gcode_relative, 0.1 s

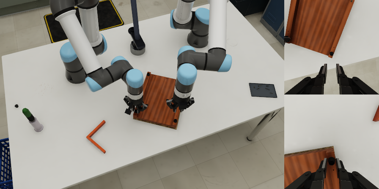R 466 -181 77, 0 0 -100, -72 -69 1, 23. L 594 -5 182, 0 0 -100, 28 96 0, 23. Camera 1102 -385 1228, -52 19 -83, 35 94 0

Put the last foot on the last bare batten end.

T1 G91 G1 X-2.8 Y-4.4 Z11.3
